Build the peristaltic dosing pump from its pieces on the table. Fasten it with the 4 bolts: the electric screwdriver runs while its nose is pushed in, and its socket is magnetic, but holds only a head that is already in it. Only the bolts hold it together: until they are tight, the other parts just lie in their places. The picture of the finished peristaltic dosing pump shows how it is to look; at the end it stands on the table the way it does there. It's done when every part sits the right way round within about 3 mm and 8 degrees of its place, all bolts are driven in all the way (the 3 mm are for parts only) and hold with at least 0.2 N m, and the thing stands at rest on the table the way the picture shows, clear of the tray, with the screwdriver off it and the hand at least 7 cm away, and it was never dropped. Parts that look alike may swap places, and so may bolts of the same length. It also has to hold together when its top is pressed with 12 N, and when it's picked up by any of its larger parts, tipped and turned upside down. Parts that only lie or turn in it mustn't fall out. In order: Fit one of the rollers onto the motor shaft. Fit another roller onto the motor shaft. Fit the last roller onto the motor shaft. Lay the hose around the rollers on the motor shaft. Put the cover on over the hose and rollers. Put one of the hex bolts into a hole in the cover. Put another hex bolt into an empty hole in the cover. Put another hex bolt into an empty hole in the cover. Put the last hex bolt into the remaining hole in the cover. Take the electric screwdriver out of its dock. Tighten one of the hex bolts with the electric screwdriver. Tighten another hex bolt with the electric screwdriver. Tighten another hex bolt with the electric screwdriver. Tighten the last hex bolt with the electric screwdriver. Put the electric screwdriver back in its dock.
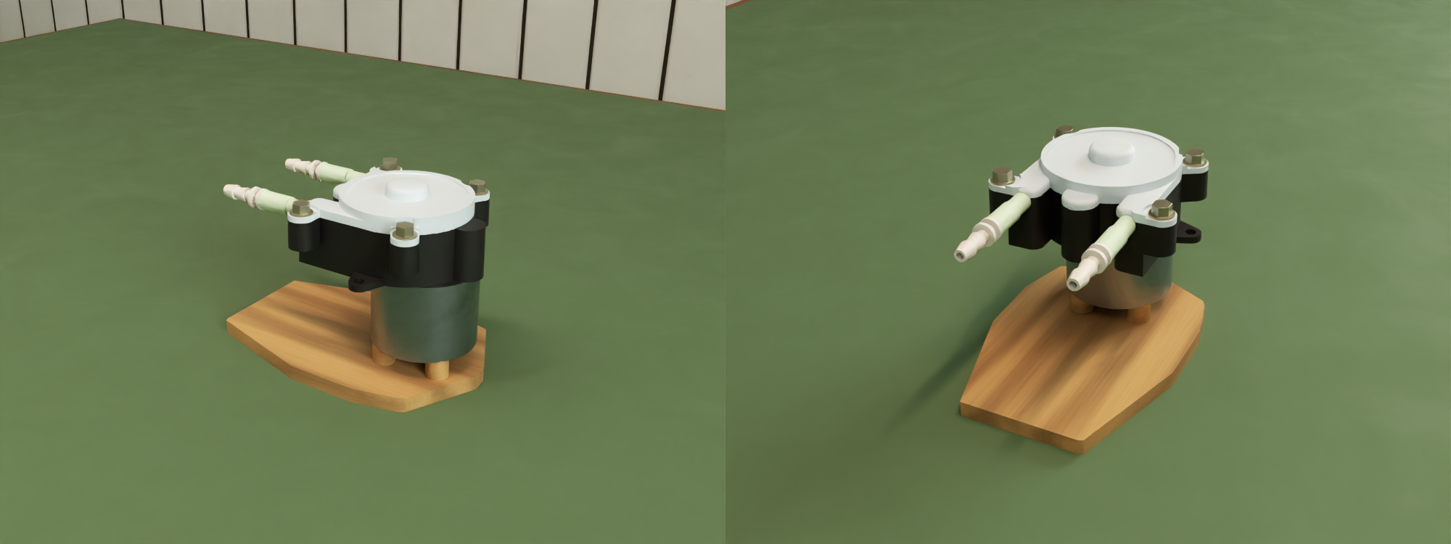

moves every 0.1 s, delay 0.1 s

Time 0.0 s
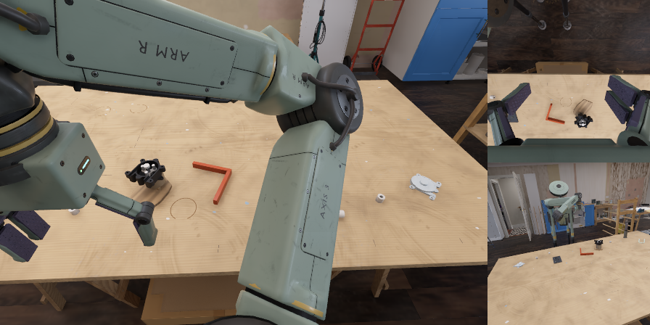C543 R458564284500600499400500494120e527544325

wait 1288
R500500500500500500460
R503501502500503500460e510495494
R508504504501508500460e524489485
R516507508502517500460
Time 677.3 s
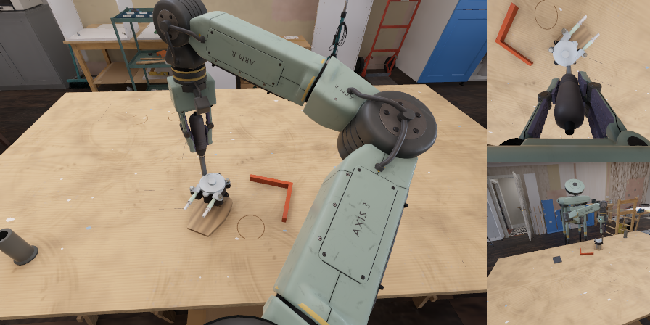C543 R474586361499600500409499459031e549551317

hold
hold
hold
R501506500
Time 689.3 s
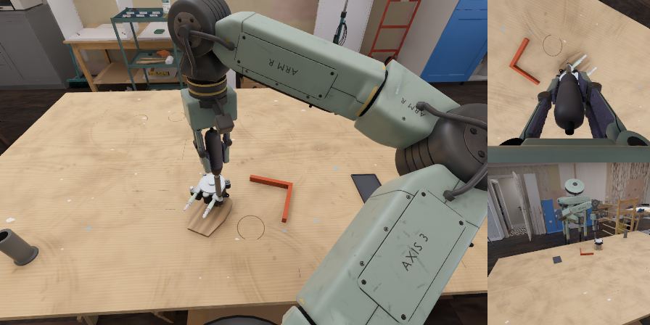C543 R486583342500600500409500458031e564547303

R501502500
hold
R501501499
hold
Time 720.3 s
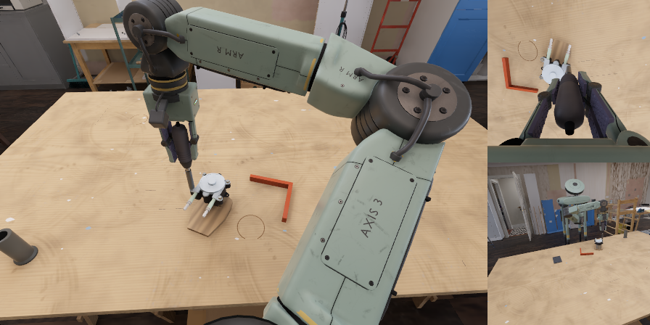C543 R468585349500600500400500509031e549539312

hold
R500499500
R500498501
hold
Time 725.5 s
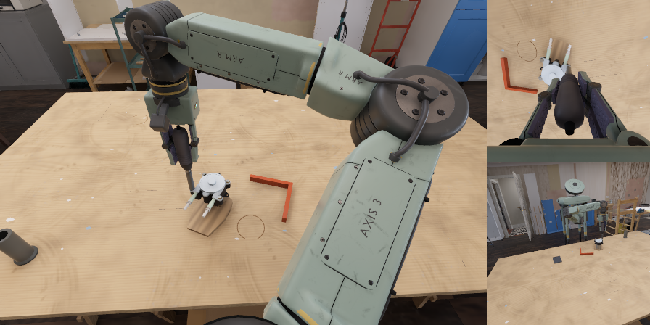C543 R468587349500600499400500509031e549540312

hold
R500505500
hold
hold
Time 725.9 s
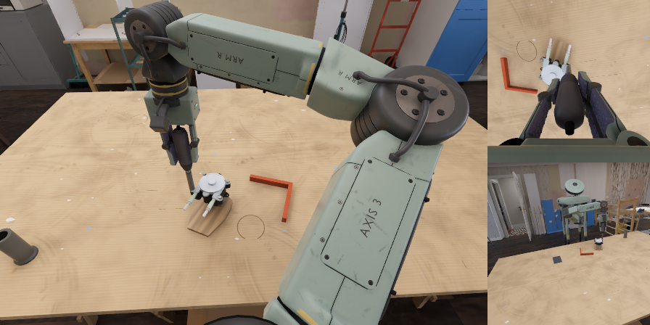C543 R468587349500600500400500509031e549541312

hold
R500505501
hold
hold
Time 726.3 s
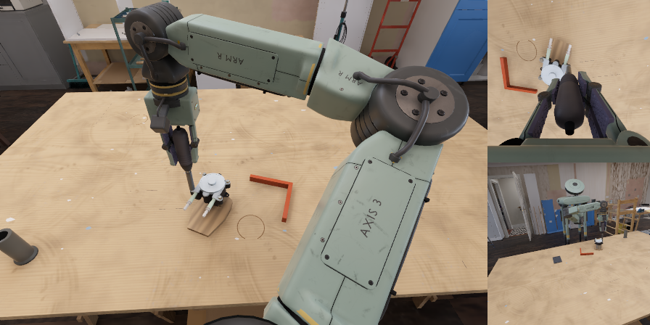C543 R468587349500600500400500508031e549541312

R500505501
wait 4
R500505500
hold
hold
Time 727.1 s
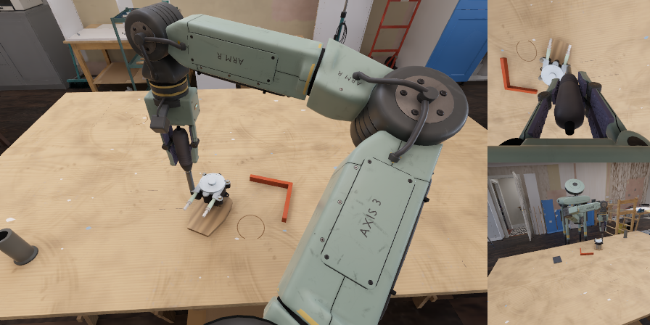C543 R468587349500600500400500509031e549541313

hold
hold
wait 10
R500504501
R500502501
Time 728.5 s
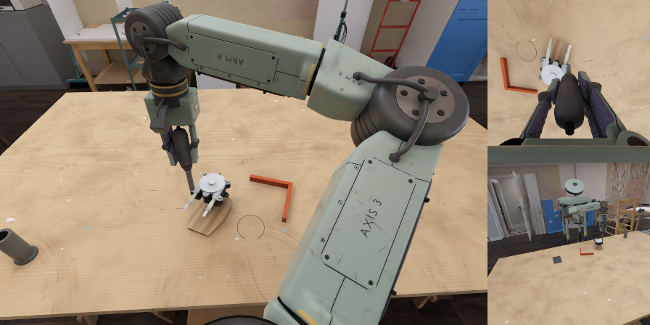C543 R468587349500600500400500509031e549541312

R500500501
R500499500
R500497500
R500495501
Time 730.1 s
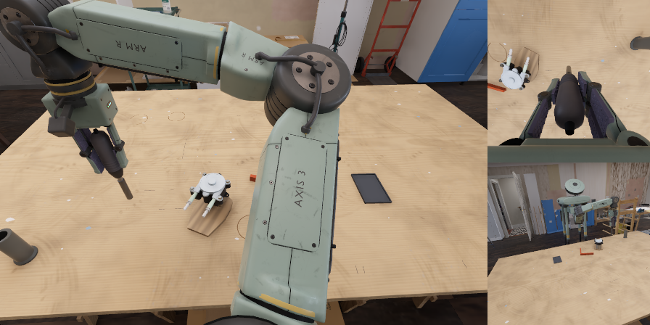C543 R431581336500600499401500489031e521539324

R450501483501492500500
R452500485501492500500e453510508
R452499484500492501500
R451501484500492501500
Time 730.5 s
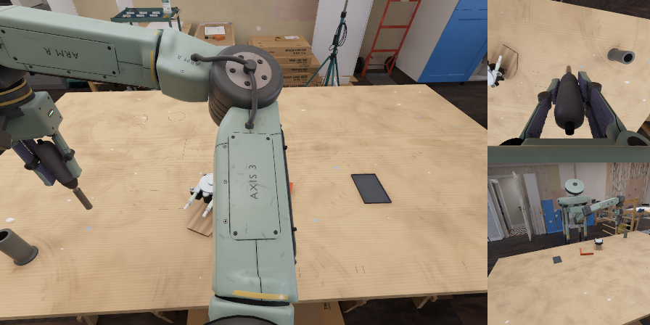C543 R410582329501600499403500477031e501540327

R453501484501493501500
R452500483500493501500
R452501483500492501500
R453502483500493501500
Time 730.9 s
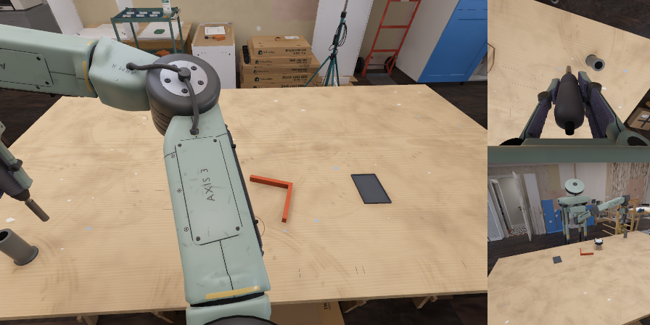C543 R390582321500600499406500467031e480542325

R459503485501494501500
R466504488501495501500
R477508492501496500500
R486513495500497500500
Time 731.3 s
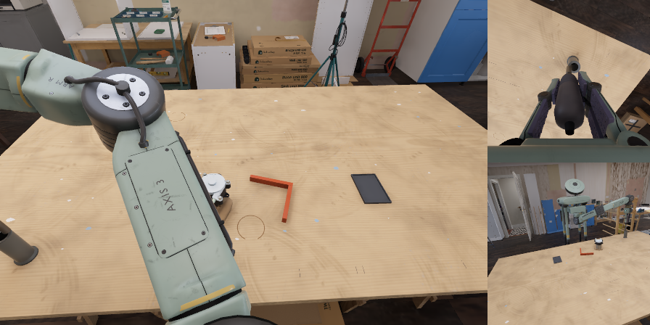C543 R372585315501600499409500458031e460545318

R495518498
R500522500500500501500
R501525500
R501527500
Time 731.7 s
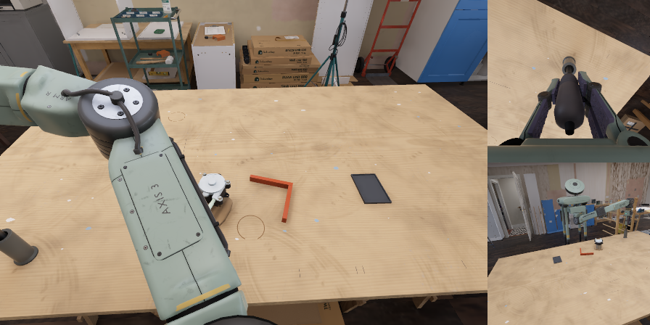C543 R371595314500600500410500457031e460549320

R501525500
R500520500
R500515499
R500509500
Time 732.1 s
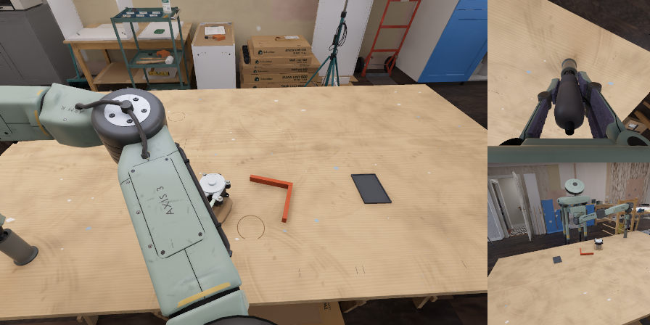C543 R371604314500600499410500457031e460553322

hold
R500501500
hold
hold
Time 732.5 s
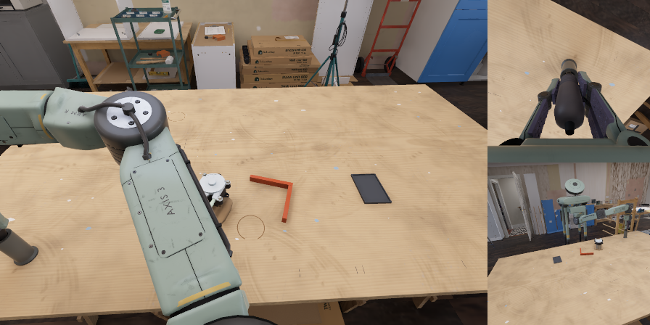C543 R371606314500600499410500457031e461554322

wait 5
R500500500
R500502500
R500503500
R499503500
R499502500
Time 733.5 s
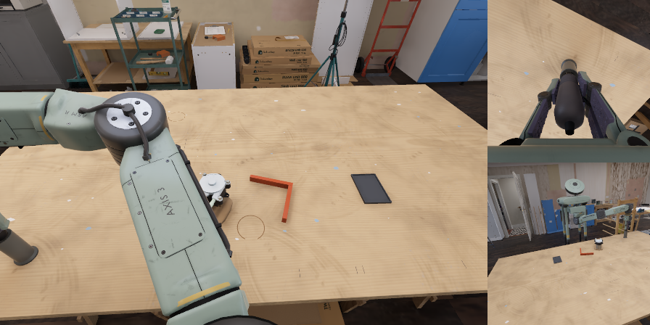C543 R371606314500600499410500457031e461555323

R500502500
R500502500
R500502500
R500499500
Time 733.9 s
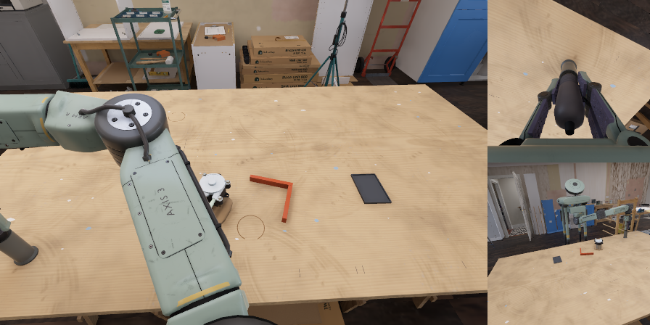C543 R371607314500600499410500457031e460555323

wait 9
R500500501500500500519
hold
hold
hold
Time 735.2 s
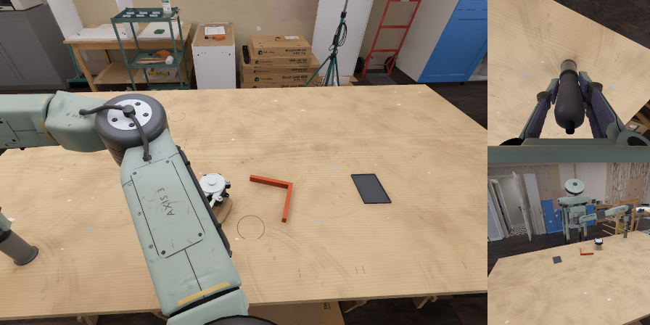C543 R371607314500600499409500457037e460555323

hold
hold
R500499500
R500495500
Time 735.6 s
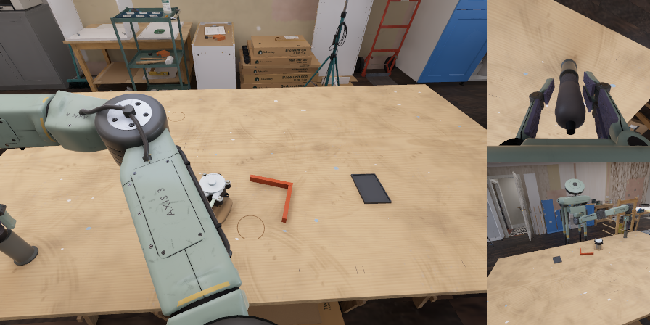C543 R371607314500600499409500457050e460555323

R500489500
R500483500
R500477500
R500473500
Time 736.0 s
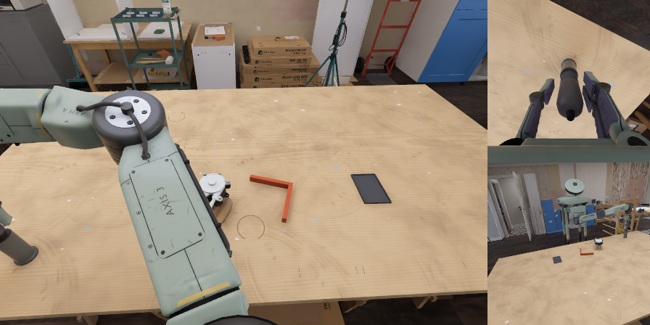C543 R371603314500600499410500457050e460553322

R500469500
R500468501
R499469500
R499474499
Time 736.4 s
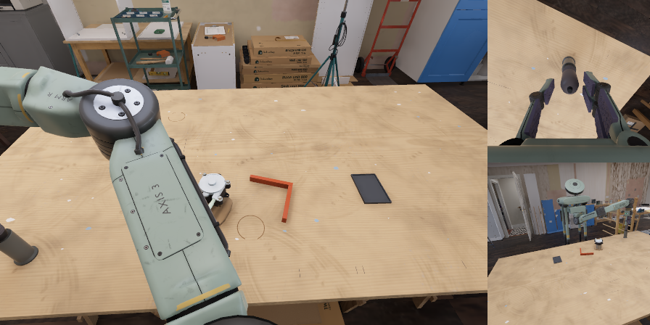C543 R371590314500600499410500457050e459547319

R500479499
R500486500
R500491500
hold
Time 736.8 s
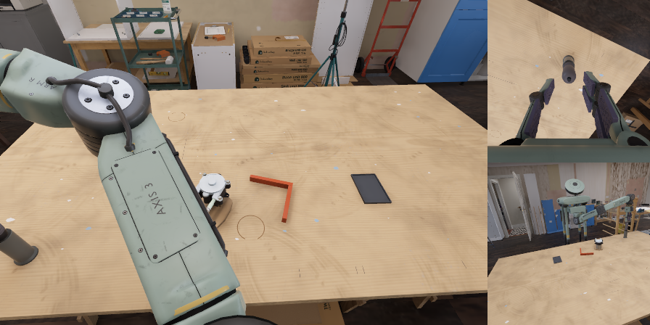C543 R371581314500600499410500457050e458543317

hold
hold
hold
hold
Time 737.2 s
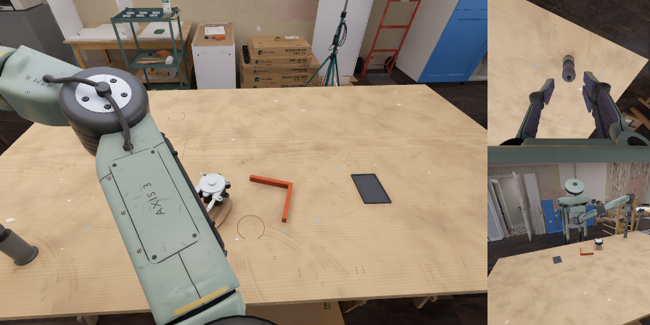C543 R371580314500600499410500457050e458543316

hold
hold
hold
hold
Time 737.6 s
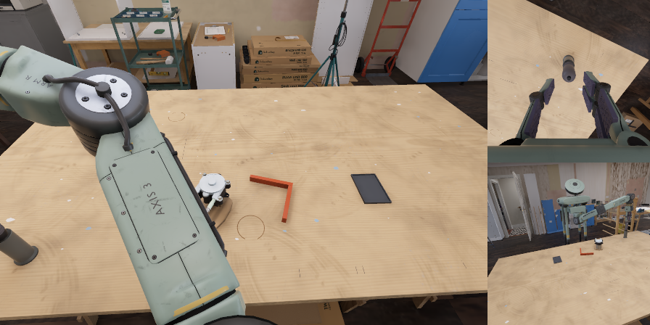C543 R371580314500600499410500457050e458543316

hold
hold
hold
hold
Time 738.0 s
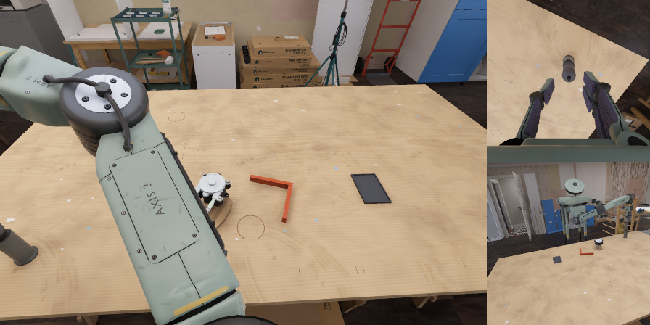C543 R371580314500600499410500457050e458543316

done
